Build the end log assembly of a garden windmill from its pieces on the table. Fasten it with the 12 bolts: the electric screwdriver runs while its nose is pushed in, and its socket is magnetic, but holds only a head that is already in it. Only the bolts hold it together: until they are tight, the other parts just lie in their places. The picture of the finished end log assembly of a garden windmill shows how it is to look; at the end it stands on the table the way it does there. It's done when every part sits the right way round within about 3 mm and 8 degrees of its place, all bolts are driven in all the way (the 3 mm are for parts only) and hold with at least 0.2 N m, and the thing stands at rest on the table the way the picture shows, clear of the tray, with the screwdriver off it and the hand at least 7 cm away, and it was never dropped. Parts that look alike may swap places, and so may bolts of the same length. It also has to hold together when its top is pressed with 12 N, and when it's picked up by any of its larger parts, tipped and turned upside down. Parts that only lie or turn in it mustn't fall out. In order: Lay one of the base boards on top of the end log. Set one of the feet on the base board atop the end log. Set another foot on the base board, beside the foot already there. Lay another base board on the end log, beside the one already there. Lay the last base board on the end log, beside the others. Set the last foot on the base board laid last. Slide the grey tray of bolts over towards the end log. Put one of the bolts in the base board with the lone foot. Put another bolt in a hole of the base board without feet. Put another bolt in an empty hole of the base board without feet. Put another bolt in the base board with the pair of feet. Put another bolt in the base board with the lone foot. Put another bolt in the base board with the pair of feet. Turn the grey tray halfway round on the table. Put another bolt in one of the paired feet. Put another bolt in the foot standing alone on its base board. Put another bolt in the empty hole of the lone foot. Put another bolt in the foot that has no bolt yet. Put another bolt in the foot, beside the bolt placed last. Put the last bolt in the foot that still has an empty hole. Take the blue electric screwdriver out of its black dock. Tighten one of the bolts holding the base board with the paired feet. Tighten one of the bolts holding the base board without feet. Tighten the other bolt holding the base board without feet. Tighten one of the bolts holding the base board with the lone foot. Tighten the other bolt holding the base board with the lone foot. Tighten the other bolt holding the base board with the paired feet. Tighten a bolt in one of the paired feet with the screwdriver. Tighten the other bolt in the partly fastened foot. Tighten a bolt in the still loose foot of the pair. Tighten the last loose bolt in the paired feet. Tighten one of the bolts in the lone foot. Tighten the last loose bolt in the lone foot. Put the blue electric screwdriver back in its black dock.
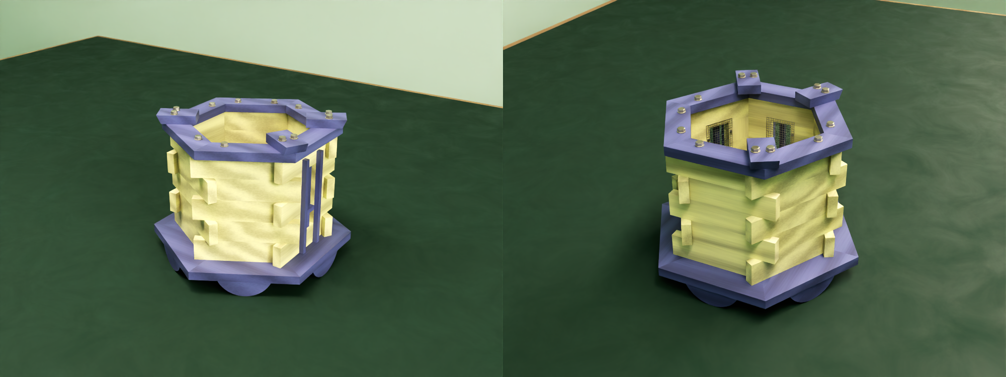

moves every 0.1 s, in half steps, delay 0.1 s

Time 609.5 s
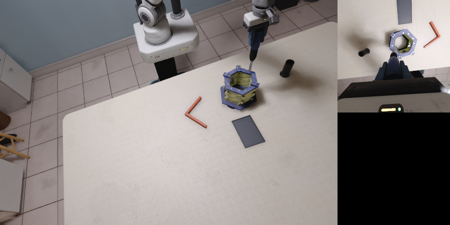C558 R565657416501600495403500477034e491566468

R500506500
R500506500
R500506500
R500506500
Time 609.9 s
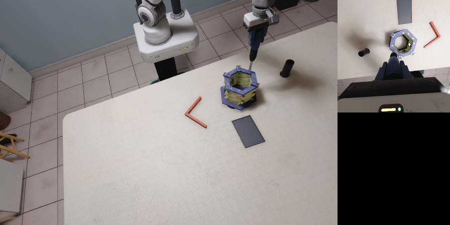C558 R565658416501600495403500477034e491566468

R500508500
hold
R500506500
hold
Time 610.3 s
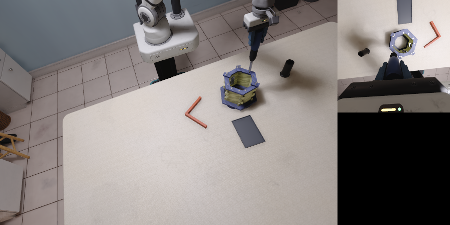C558 R565658416501600495403500477034e491566468

hold
hold
hold
hold
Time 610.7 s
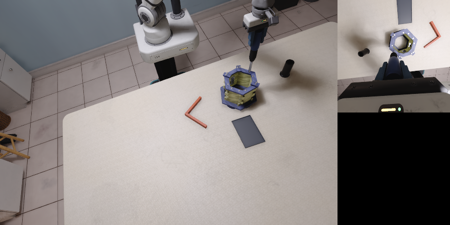C558 R565658416501600495403500477034e491566468

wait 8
R500504500
R500508500
R500510500
hold
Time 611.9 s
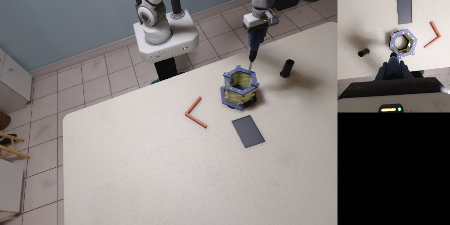C558 R565659416501600495403500477034e491566467

hold
hold
R500508500
hold
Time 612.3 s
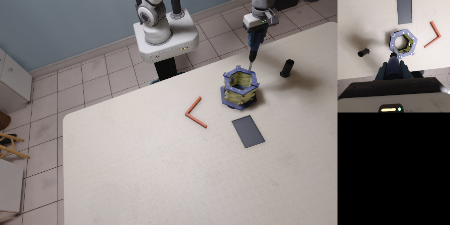C558 R565659416501600495403500477034e491566467

hold
hold
R500508500
hold
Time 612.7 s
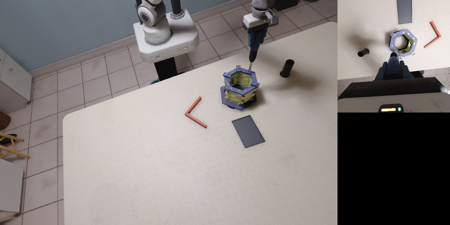C558 R565659416501600495403500477034e492566467

R500510500
hold
R500510500
hold
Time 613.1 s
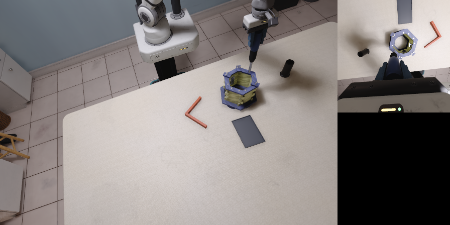C558 R565659416501600495403500477034e492566467

R500510500
hold
R500512500
hold
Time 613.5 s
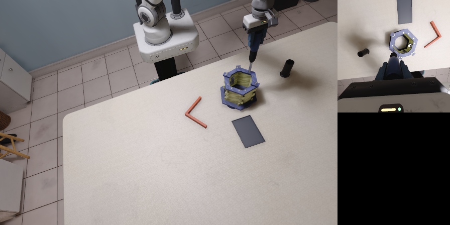C558 R565660416502600495403500477034e492566467

R500514500
hold
R501514498
R501516498
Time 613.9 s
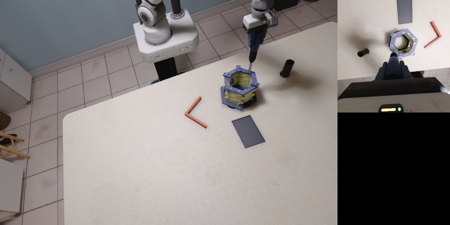C558 R565660416502600495403500477034e492566467

hold
R500516500
R500518500
hold
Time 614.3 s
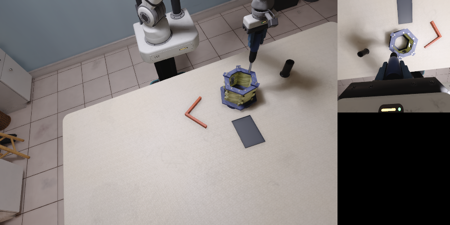C558 R565660416502600495403500477034e492566467

hold
hold
hold
hold
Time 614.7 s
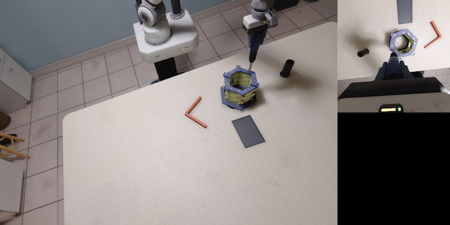C558 R565660416502600495403500477034e492566467

hold
hold
hold
R500516500
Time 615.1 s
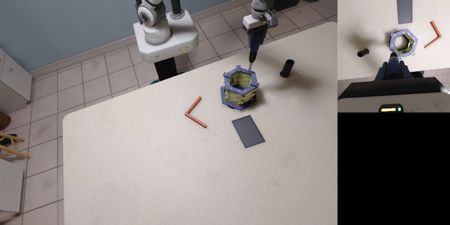C558 R565660416502600495403500477034e492567467

hold
hold
R500516500502502501500
hold
